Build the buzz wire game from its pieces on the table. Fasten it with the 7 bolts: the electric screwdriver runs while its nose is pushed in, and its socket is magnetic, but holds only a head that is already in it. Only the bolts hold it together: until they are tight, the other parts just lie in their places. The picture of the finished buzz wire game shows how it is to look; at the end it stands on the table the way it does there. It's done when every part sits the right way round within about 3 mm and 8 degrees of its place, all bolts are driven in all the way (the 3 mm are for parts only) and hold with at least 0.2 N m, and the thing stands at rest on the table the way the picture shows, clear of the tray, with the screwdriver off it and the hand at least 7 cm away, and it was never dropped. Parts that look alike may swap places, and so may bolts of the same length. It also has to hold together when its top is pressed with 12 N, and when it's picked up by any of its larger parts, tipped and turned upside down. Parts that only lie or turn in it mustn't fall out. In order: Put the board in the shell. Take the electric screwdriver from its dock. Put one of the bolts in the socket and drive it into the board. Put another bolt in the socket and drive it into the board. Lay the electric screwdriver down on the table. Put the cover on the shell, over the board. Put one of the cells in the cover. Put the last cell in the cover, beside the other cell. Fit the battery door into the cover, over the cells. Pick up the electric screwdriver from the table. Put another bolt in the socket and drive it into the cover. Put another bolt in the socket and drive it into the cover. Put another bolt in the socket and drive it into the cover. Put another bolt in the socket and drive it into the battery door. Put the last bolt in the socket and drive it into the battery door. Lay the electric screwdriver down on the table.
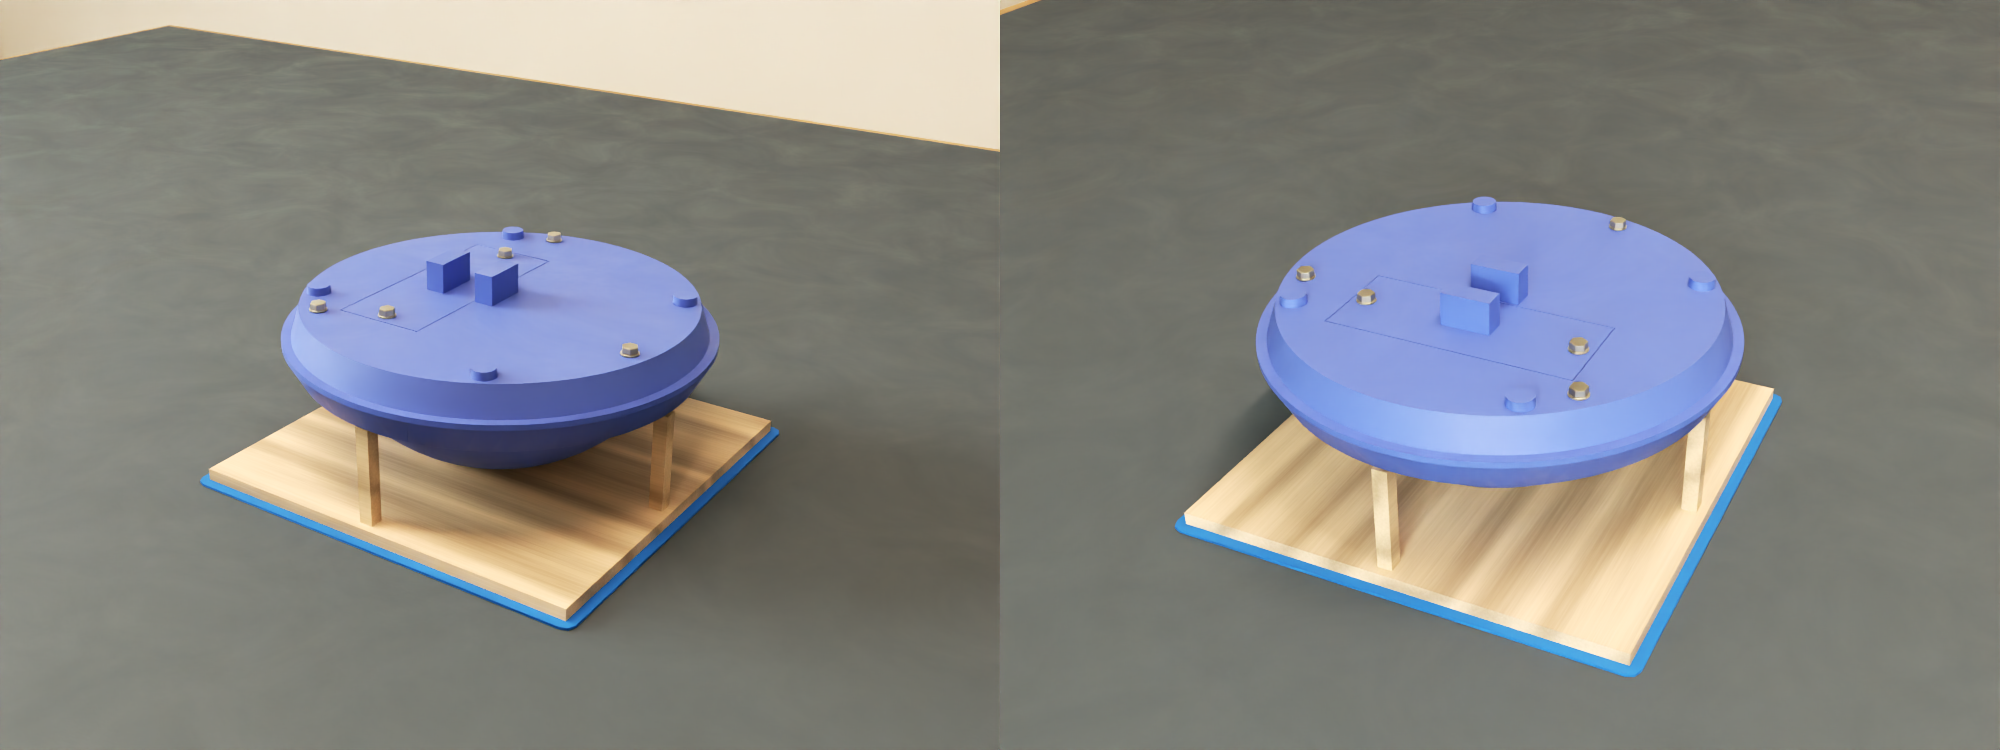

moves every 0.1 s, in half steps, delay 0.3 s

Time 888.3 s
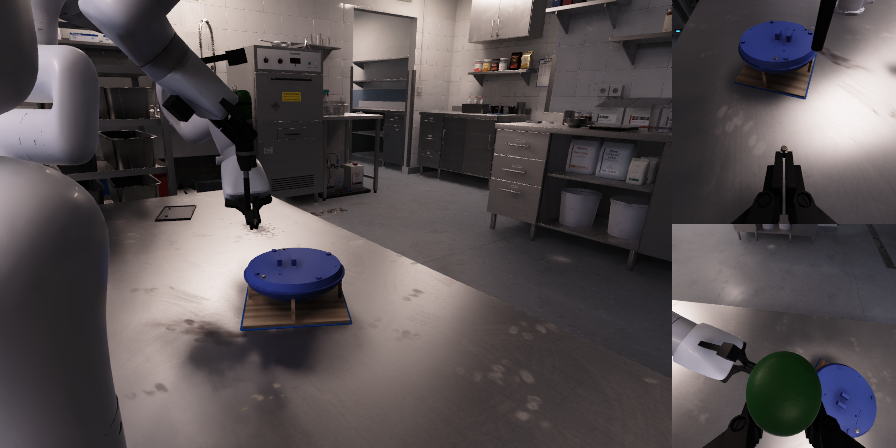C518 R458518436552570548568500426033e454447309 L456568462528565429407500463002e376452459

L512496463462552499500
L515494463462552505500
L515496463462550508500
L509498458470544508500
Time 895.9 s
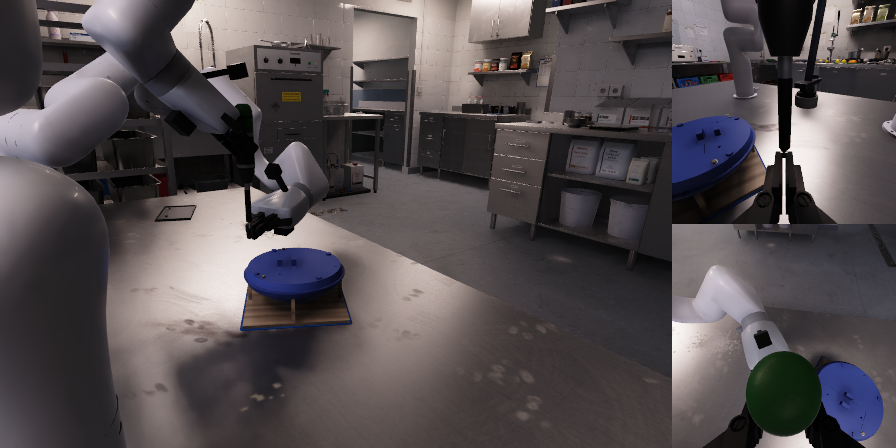C518 R458524436552570548568500426033e454447311 L460565439461513409408500539002e403491488

R500500500 L500500500500502500500
L502500501500510500500
L503500500500516500500
L501500498500518500500
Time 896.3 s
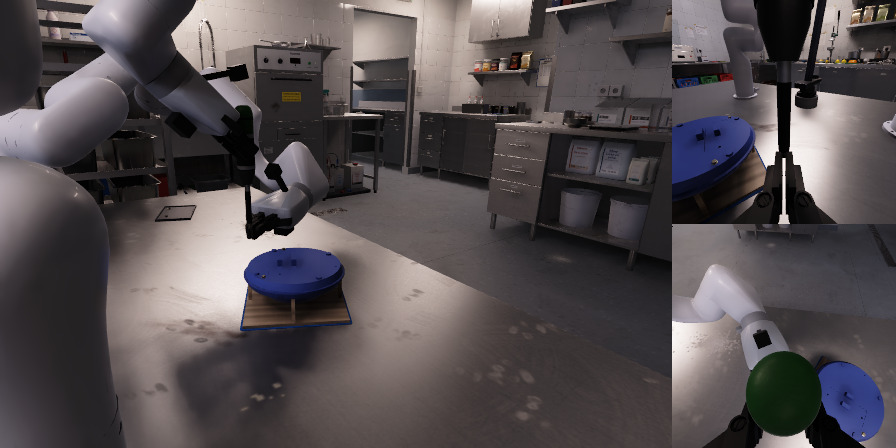C518 R458525436552570548568500426033e454447311 L460565439461513409408500539002e403491488

L502502501500516500500
hold
hold
hold
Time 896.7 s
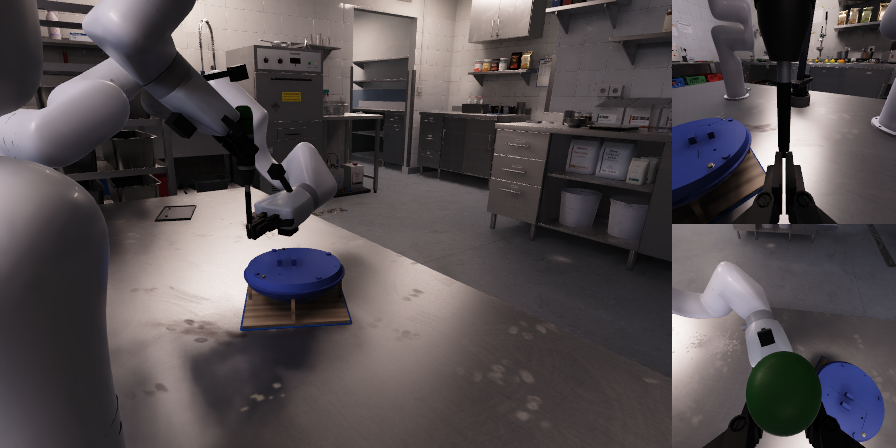C518 R458525436552570548567500426033e454447311 L461565439452513413412500548002e406495487

hold
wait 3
L500502500500500500504
hold
hold
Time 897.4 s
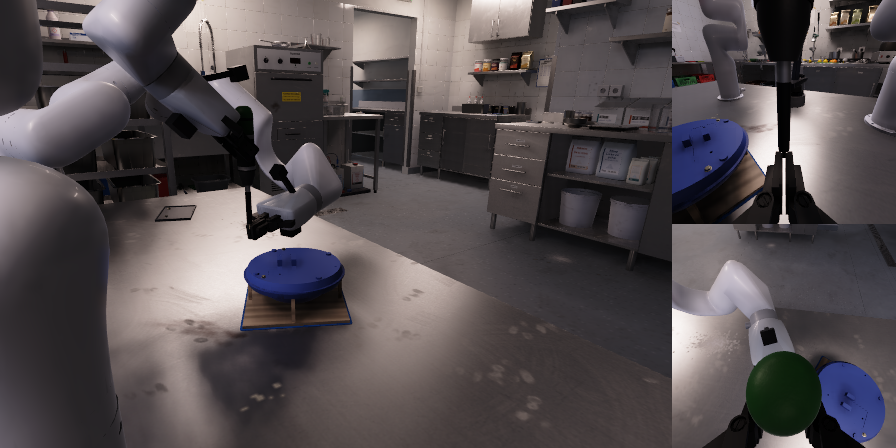C518 R458525436552570548568500426033e454447311 L461565439449513415414500551002e408496486

hold
hold
R500488500
R503476497
R521476484503504500500
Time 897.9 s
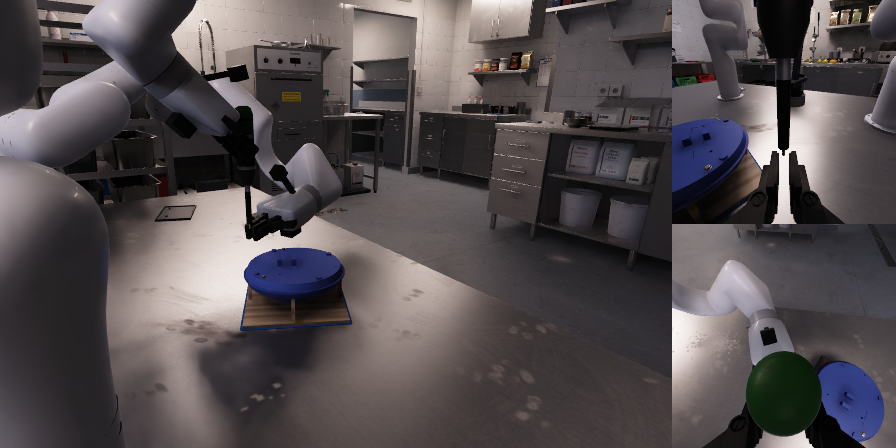C518 R458525436552570548568500426033e454447311 L461565439449513415414500551010e408496486

R547492466500510500500
R570508454500516500500
R576508449500518500500
R579512443500520500500
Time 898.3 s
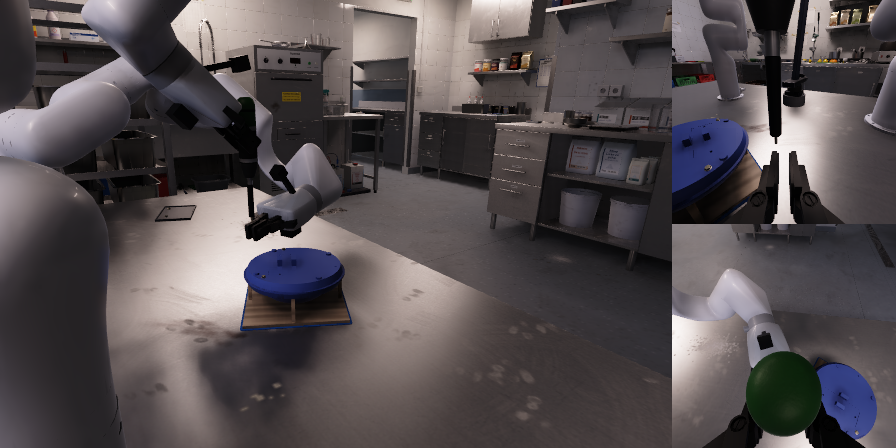C518 R461522433553570547566501425033e454447308 L461565439449513415414500551010e408496486

R580512442500520500500
R577510442500520500500
R577506442500520500500
R573506447498518499500
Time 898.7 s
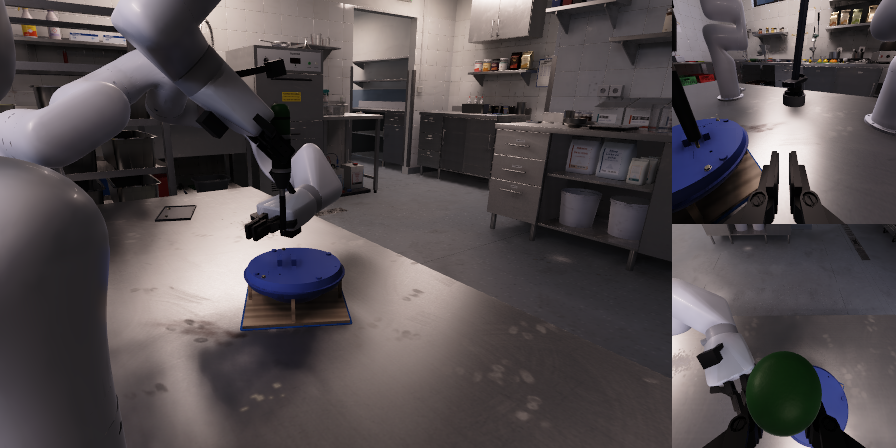C518 R480525420560570538553501415033e454446298 L461565439449513415414500551010e408496486

R563504456498514499500
R545506468500510500500
R529510477501508498500
R512514489
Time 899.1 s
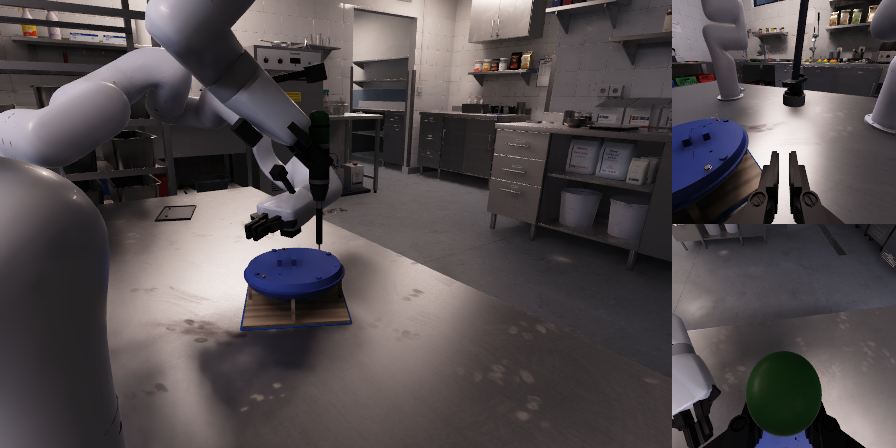C518 R496526409564570530542500409033e453446293 L461565439449513415414500551010e408496486

R507516495500502500500
R501510498
hold
hold
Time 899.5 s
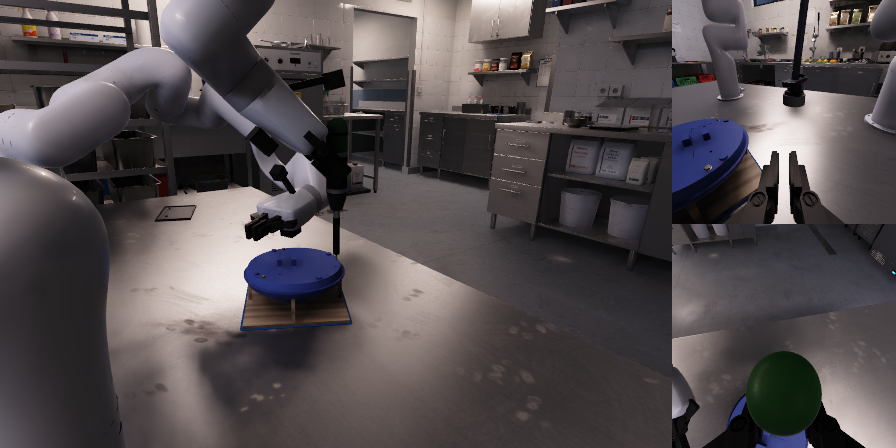C518 R500529405566570528539501408033e453446292 L461565439449513415414500551010e408496486

R500498500
hold
hold
hold
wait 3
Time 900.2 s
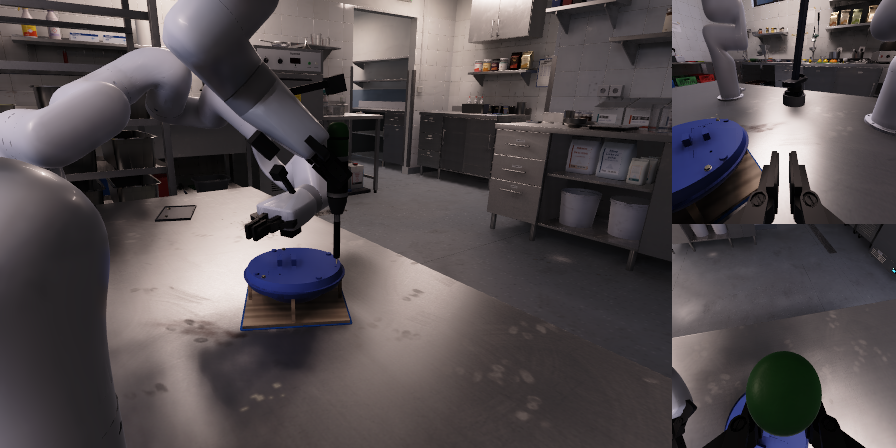C518 R500530405566570528538501408033e453446293 L461565439449513415414500551010e408496486

hold
hold
hold
hold
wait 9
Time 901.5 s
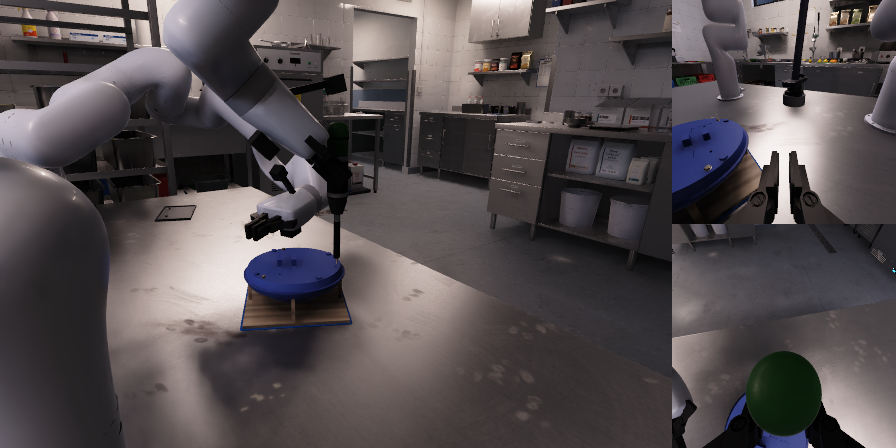C518 R500530405566570528538501408033e453446293 L461565439449513415414500551010e408496486

hold
hold
hold
hold
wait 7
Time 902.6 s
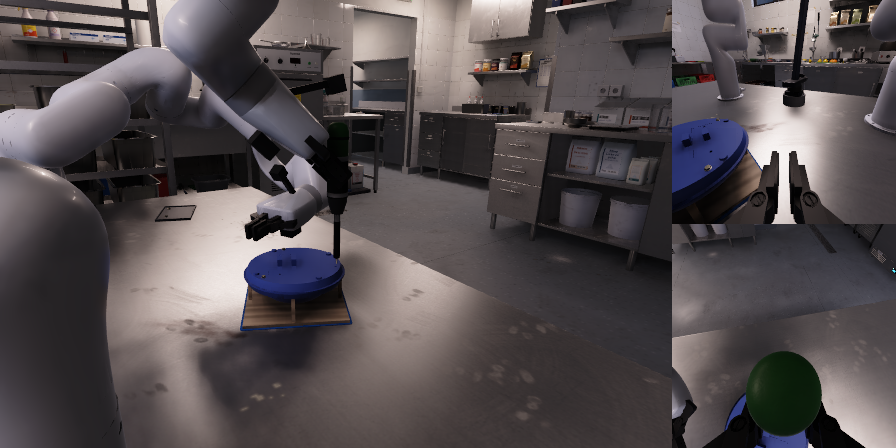C518 R500530405566570528538501408033e453446293 L461565439449513415414500551010e408496486

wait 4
R500500500
R498502499
hold
R498502499
R497502500
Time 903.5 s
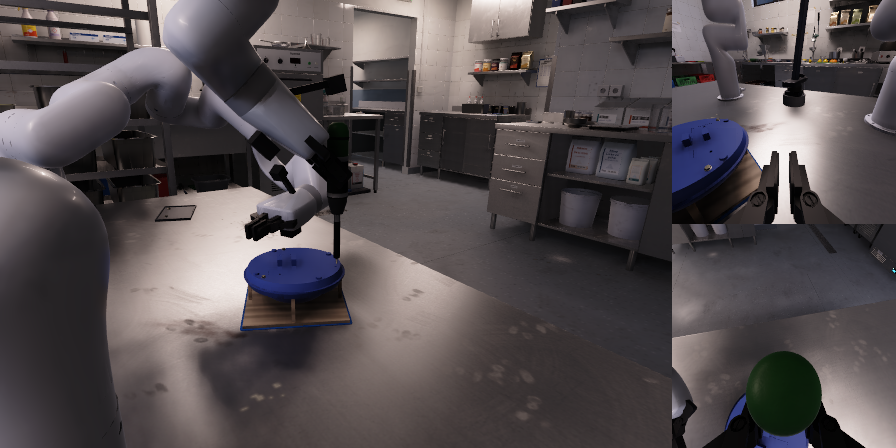C518 R500530405566570528538501408033e453446293 L461565439449513415414500551010e408496486

hold
hold
R499500502
hold
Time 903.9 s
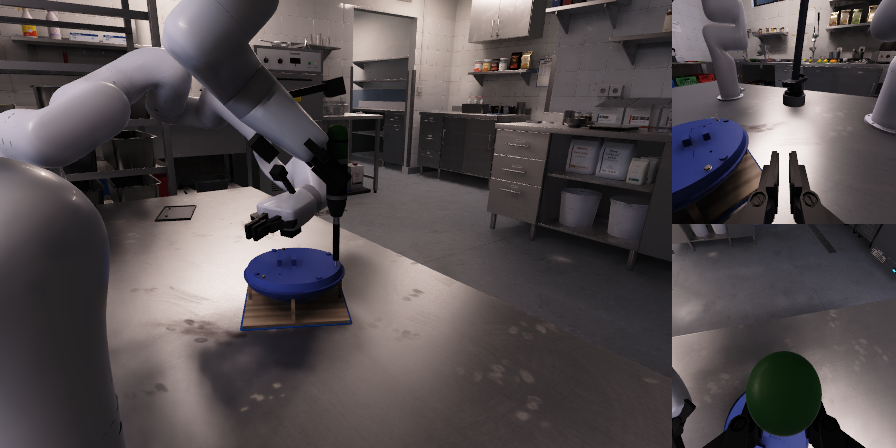C518 R500531405566570528538501408033e453446293 L461565439449513415414500551010e408496486

R498500499
R500498497
hold
R503498500
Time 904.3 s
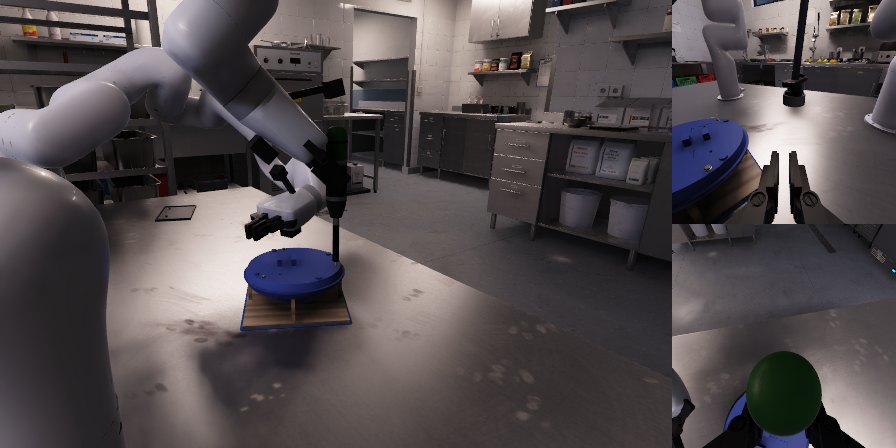C518 R500531405566570528538501408033e453446293 L461565439449513415414500551010e408496486

hold
hold
R499498502
R499500502
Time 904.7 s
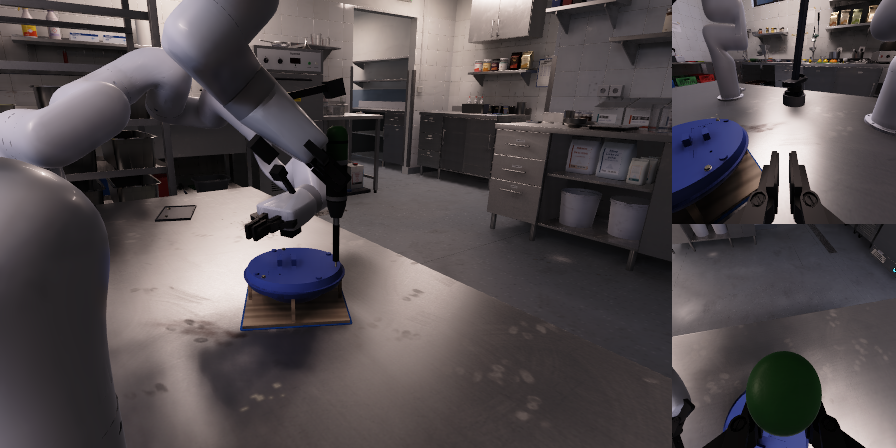C518 R500531405566570528539501408033e453446293 L461565439449513415414500551010e408496486

R500504500
R500504500
R500504500
R500502500
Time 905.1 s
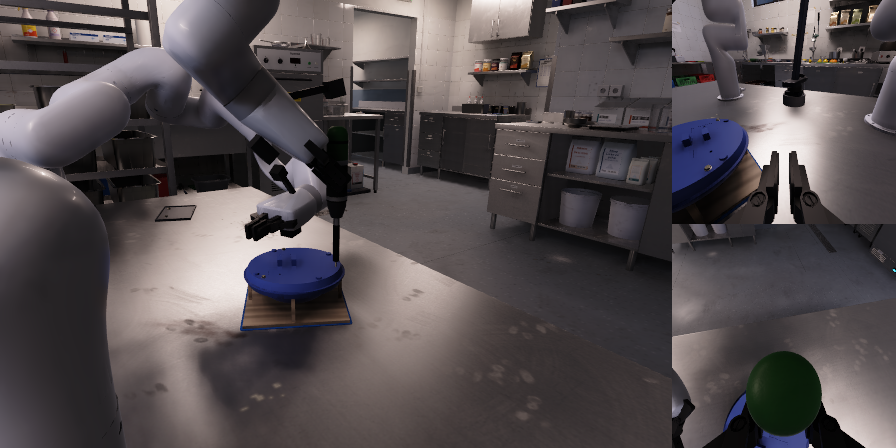C518 R500532405566570528538501408033e453446293 L461565439449513415414500551010e408496486

hold
hold
hold
hold
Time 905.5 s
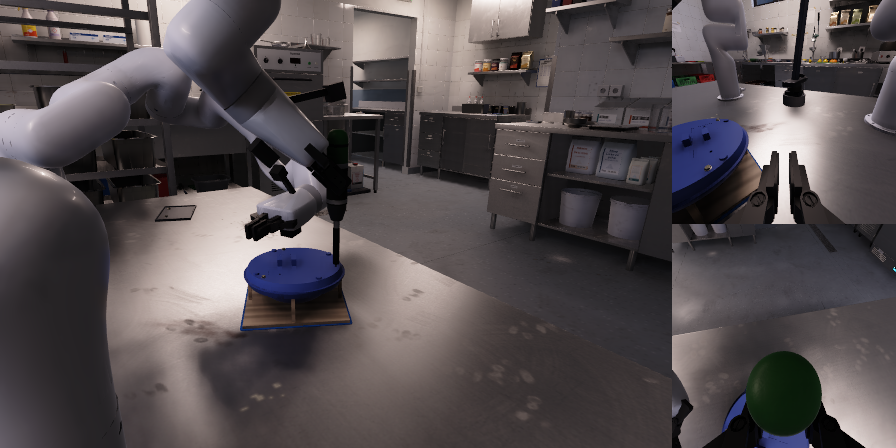C518 R500533405565570528538501408033e454446294 L461565439449513415414500551010e408496486

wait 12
L500498503
R498502499 L505494512
R498508499 L512490526
R500508500 L504492545508492496500
R500510500 L490496559518484491500
R500510500 L474500578528474485500
L458506582537468484500
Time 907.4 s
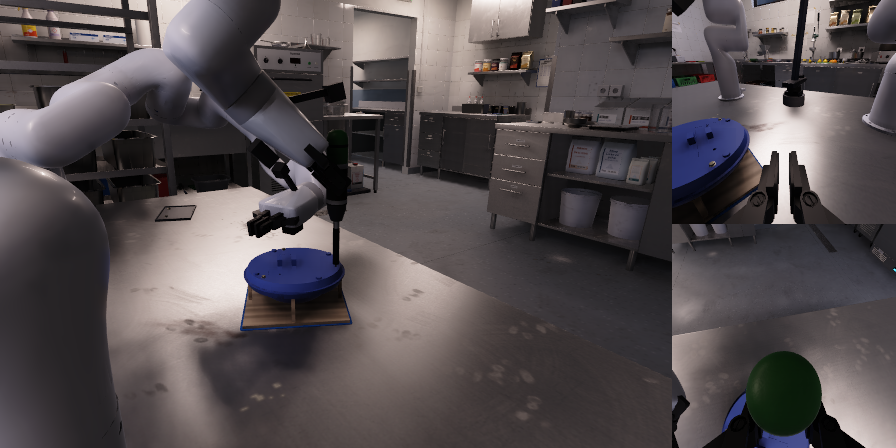C518 R500533405566570528539501408033e454446294 L462564443450514415414500551010e407496487

R501510498 L450510588541464485500
L444510586541464488500
R501512498 L441510581540466492500
L435508581542466493500
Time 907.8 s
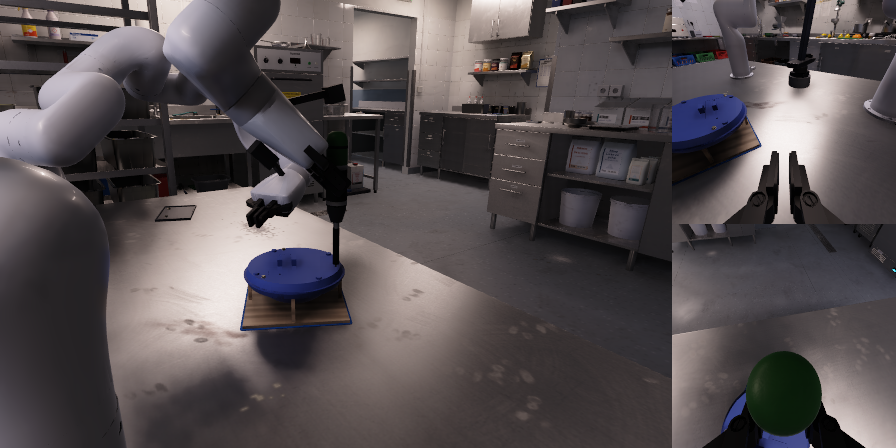C518 R500533405566570527538500408033e454446295 L455564459470538413405500532010e390476486

L432508581541468495500
R500512497 L432508579540468499500
L429508579540468502500
L432508576539470504500
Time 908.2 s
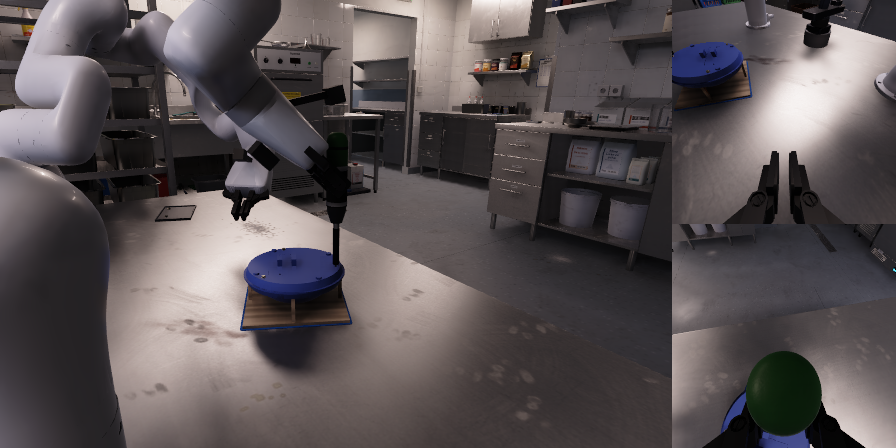C518 R500534405566570528539500408033e454446295 L444566475492562422400500510010e378463477

L425508578539470506500
L423508579538468508500
L427510578536468509500
L426510576537470512500
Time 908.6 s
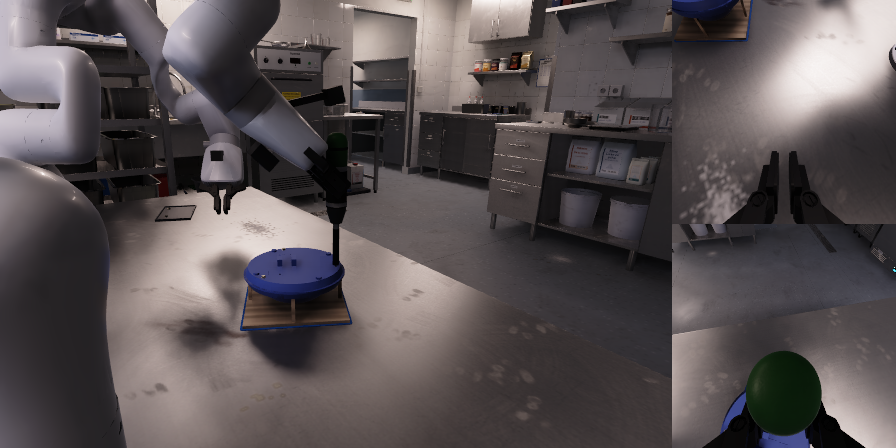C518 R500534405566570528539500408033e454446295 L429568492508582443401500486010e371452462

L422508575538470516500
L421506572539468519500
L415508564539466522500
L410510558538464524500
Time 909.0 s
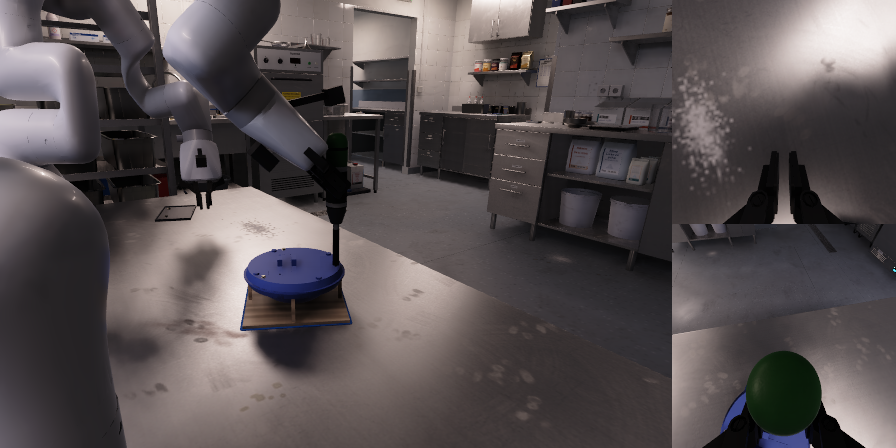C518 R500534405566570528539500408033e454446295 L412570509512595470407500463010e368448451

L409512549534466525500
L417512543531470526500
L426512535526472525500
L448512525520480519500
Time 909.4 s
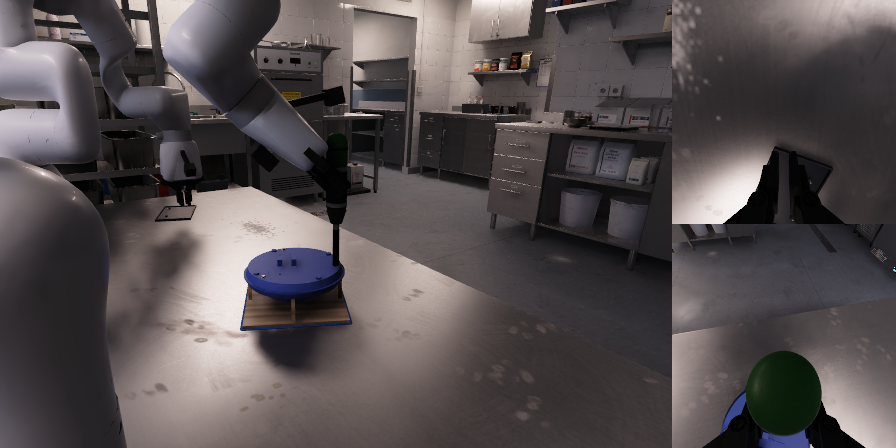C518 R500534405566570528539501408033e454446295 L393572524501600499420500440010e367447446

L469518516513488513500
L486522507505494507500
L497516503
hold
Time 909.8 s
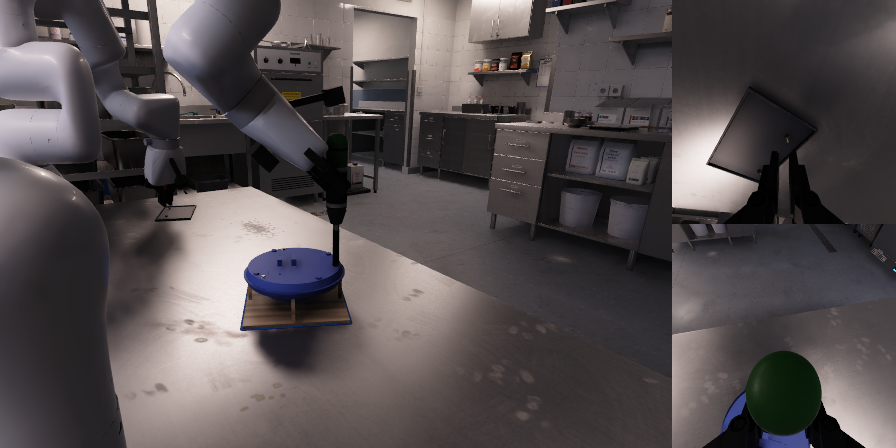C518 R500534405566570528539501408033e454446295 L378574532482597517433501426010e365447448

hold
hold
hold
hold
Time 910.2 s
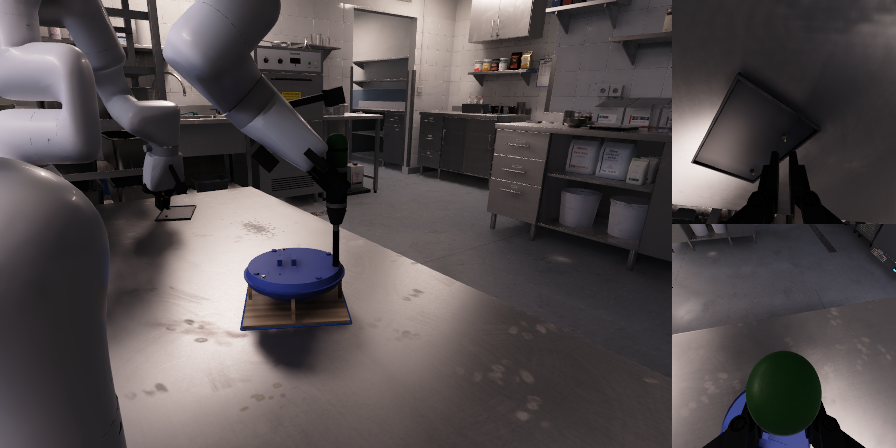C518 R500534405566570528538501408033e454446295 L376577533479596518435500424010e365448451

R501508498500502500500
hold
hold
hold
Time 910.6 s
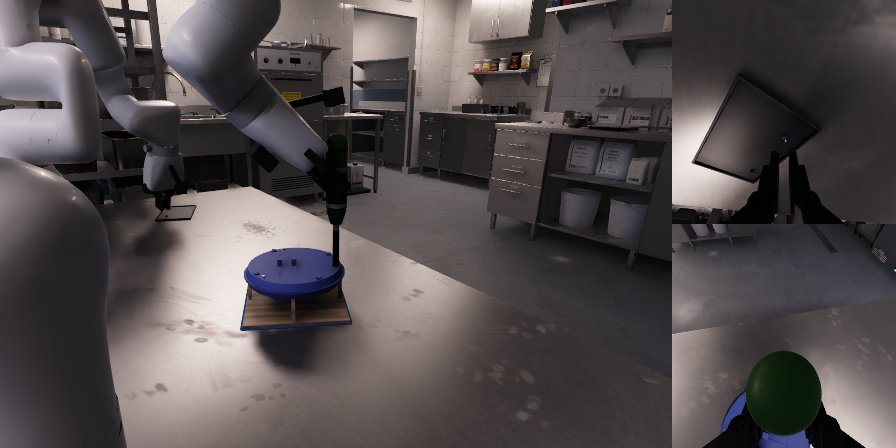C518 R500534405566570528539501408033e454446295 L376577533479596518435500424010e365448451

R500504497
R500500497500498500500
R500498497500494500500
R498498499500492500500
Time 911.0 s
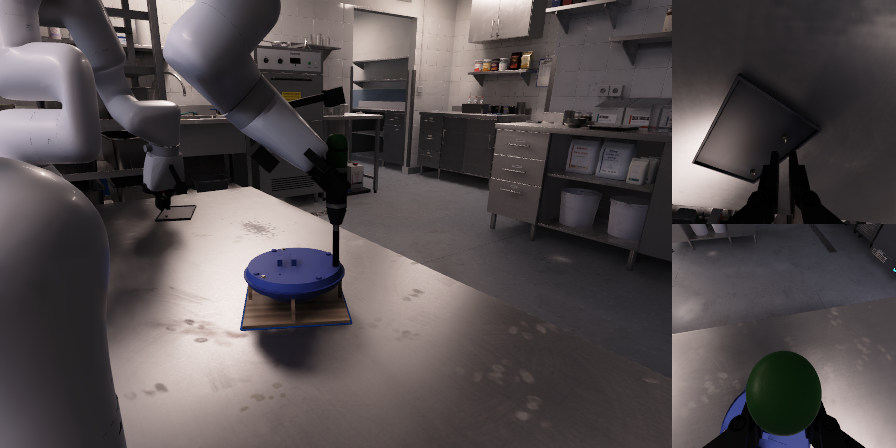C518 R500534405566570528539500408033e454446295 L376577533479596518435500424010e365448451

R500498500
hold
hold
hold
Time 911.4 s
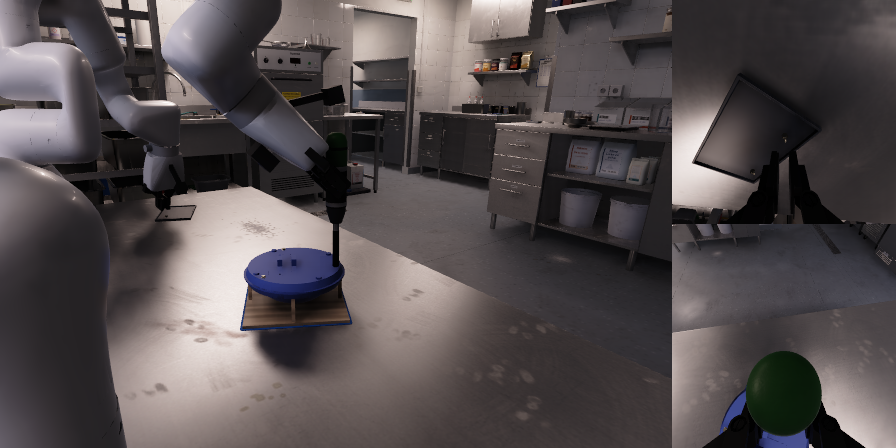C518 R500534405565570531542501409033e453446293 L376577533479596518435500424010e365448451

hold
R500496500
R500494500
R500488500
R500482500
R500480500
R498486499
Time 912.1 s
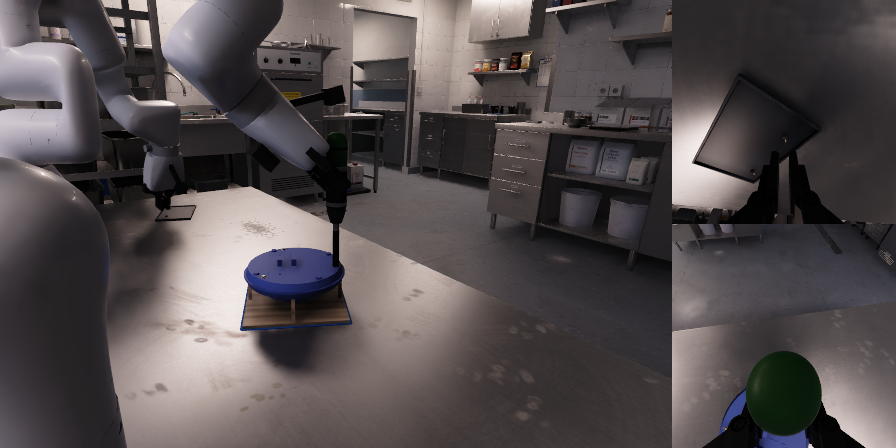C518 R500534405564570531543501410033e453446293 L376577533479596518435500424010e365448451

R499484502
R499488502
hold
hold
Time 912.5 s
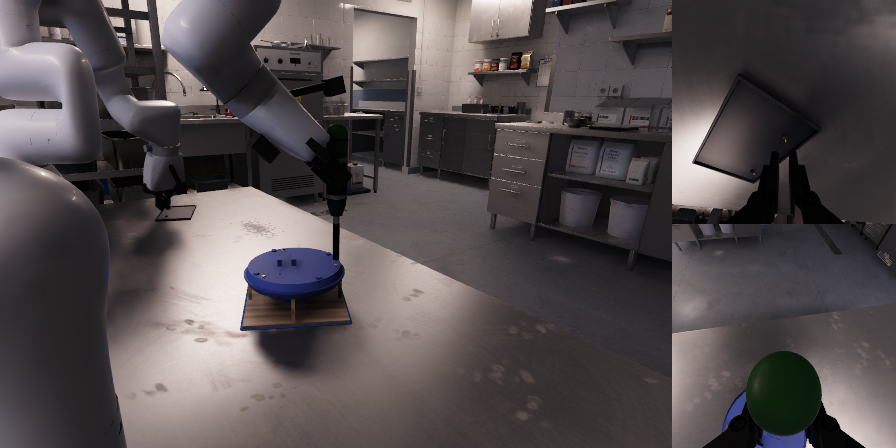C518 R500530405565570531542501409033e453446291 L376577533479596518435500424010e365448451

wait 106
L500504500500496500500
L498508499500494500500
L498510499500494500500
L497508500500496500500
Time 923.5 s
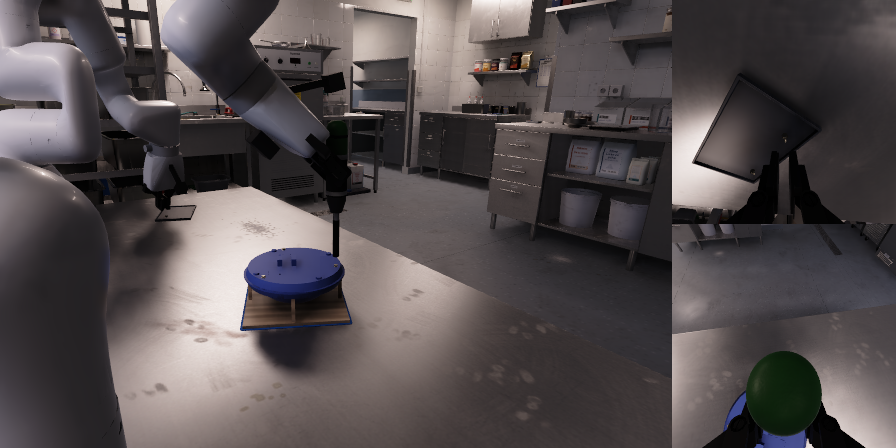C518 R500529405565570531542501409033e453446291 L376577533479596518435500424010e365448451

L498508499500496500500
L498508499
L500510500
L499508502
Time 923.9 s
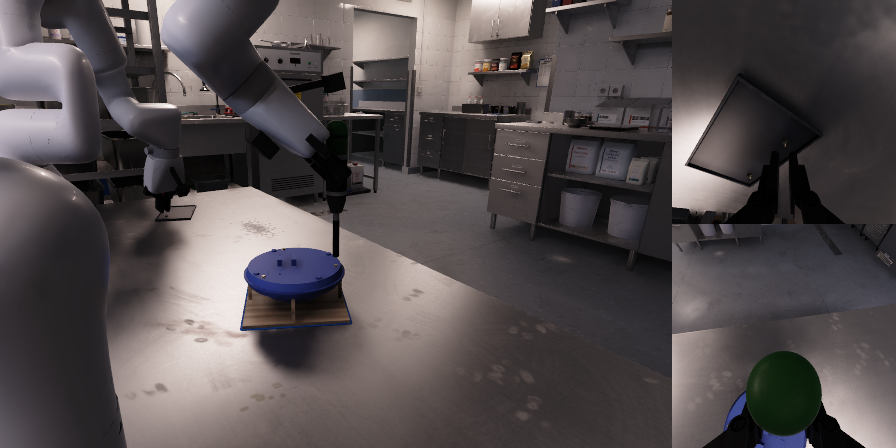C518 R500529405565570531542501409033e453446291 L375579533478596517438500421010e365449453

L499506502
L499504502
L498504499
L501504498
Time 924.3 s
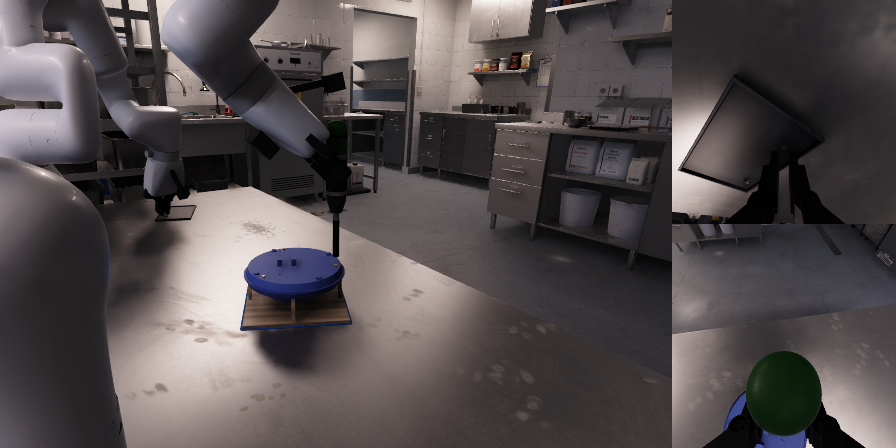C518 R500529405565570531542501409033e453446291 L375581533478596517439500421010e364449455

hold
L500502500
L500502500
hold
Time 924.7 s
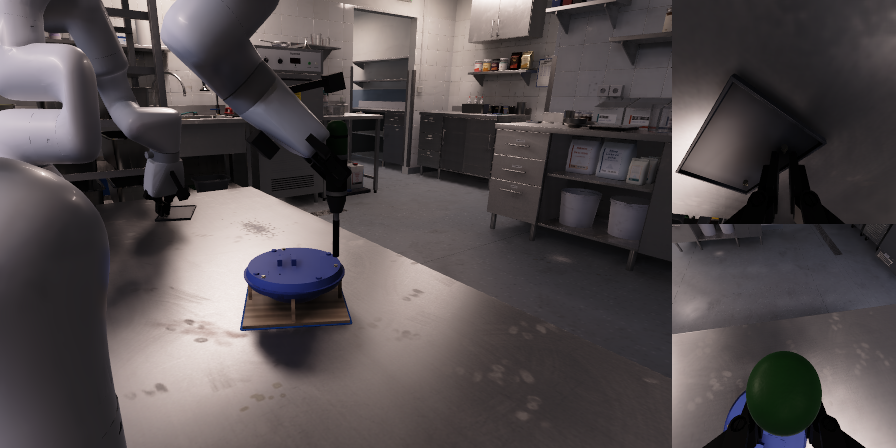C518 R500529405565570531542501409033e453446291 L375582532478596517439500421010e364450456

L500500500500500500497
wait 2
L500500500500500500495
L500500500500500500506
hold
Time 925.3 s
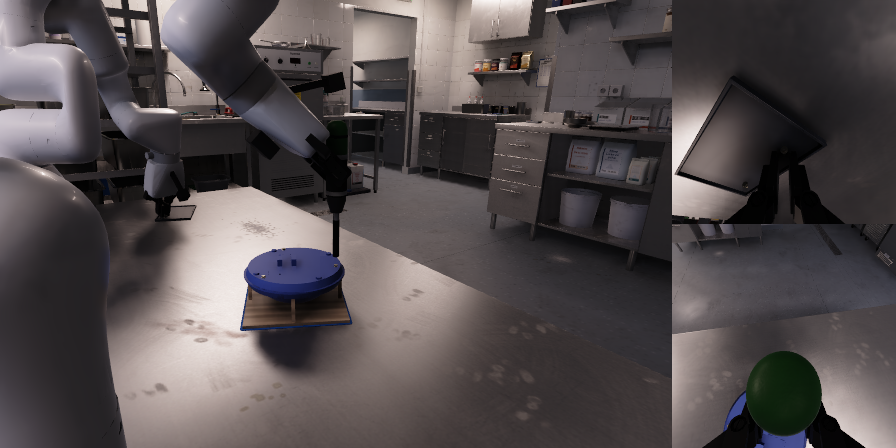C518 R500529405565570531542501409033e453446291 L375582533478596517439500421009e364450456

hold
hold
hold
hold
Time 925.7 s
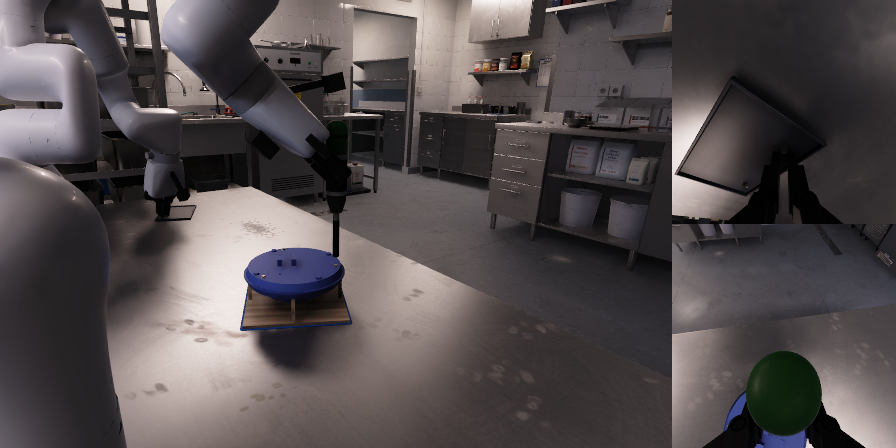C518 R500529405565570531542501409033e453446291 L375582533478596517439500421010e364450456

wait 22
L500502500
hold
hold
L500502500500500500495
L500502500500500500495
L500502500500500500495
L500502500500500500494
hold
hold
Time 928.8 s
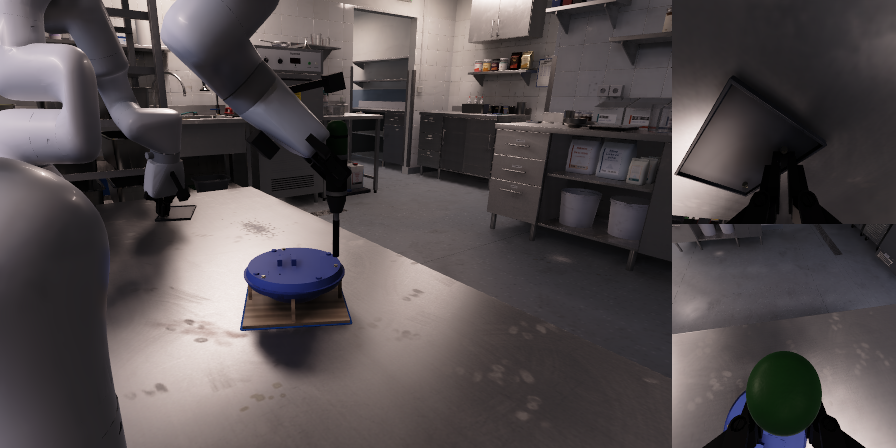C518 R500529405565570531542501409033e453446291 L375582533478596517439500421003e364450456

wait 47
R496498502 L500498500
R484494510500496500500 L500486500
R467488524500492500500 L504470498
R448478540500490500500 L516462493497504495500
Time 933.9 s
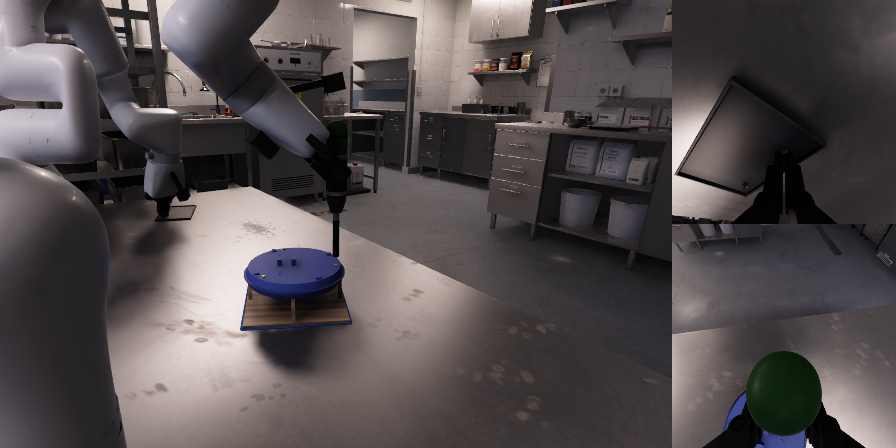C518 R500529405565570531542501409033e453446291 L375582533478596517439500421002e364450456

R431476552500486500500 L534466484491508489500
R420474556501484498500 L556478474484514484500
R419474557500482497500 L577490460480520478500
R420474558500482500500 L584494455478520476500
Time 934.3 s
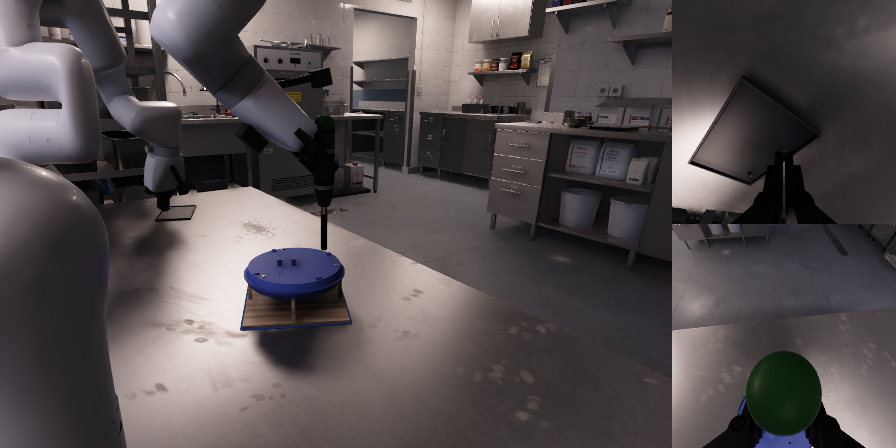C518 R493527410563570534547501412033e453446293 L377577532480597516438501421002e365448451

R422476560500484500500 L587492452475520477500
R420476558500484500500 L586492447475522477500
R428478552500484500500 L580490442474522478500
R448484537501488498500 L575490438474520481500
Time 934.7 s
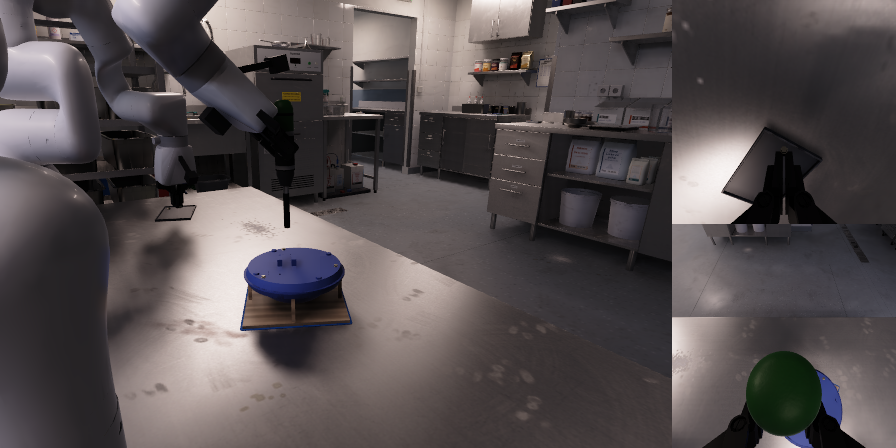C518 R476522423558570541558500418033e453446299 L392574524496600504429500430002e367447445

R463494526503492500500 L576490433476518482500
R477504515 L576492431474518484500
R493512505500498500500 L573492431473518485500
L575492429473520485500
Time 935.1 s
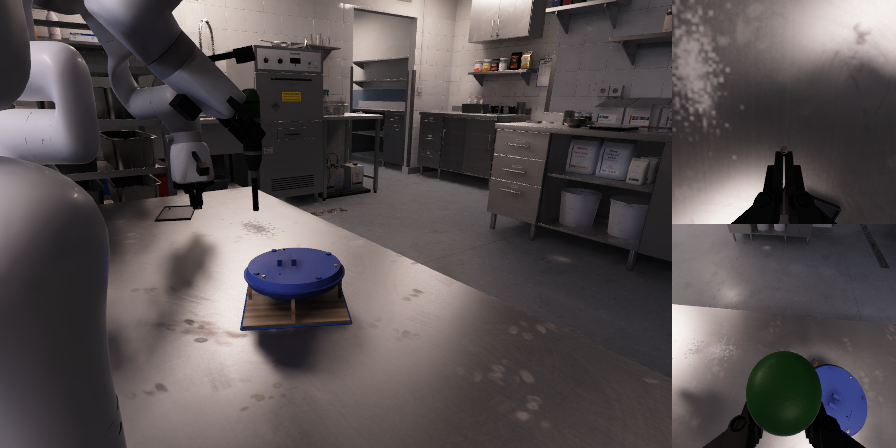C518 R461518434554570547566500425033e454446307 L409572511510598485418500442002e369447444

L572492430473520485500
L570490431472518487500
L569492433471518488500
L569492430471520491500
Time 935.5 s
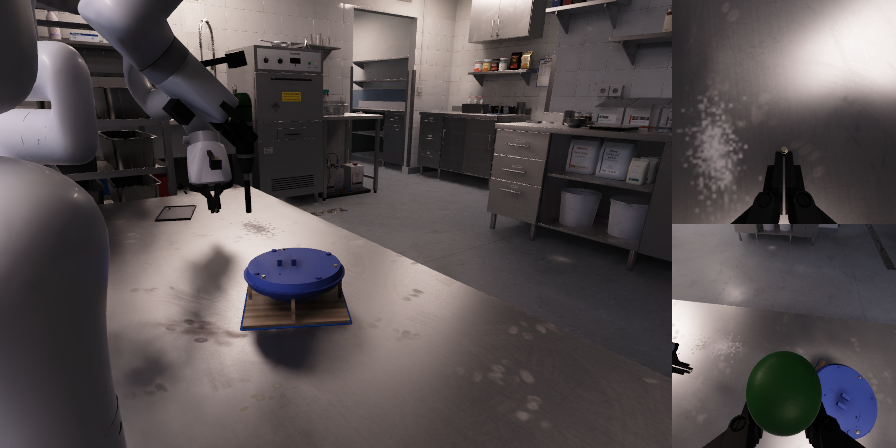C518 R458520436552570549568500427033e454447309 L426570496518592465411500455002e371447446

L566492424469520490500e513520553
L558492421469520490500
L551492420468520492500
L547490412465522495500
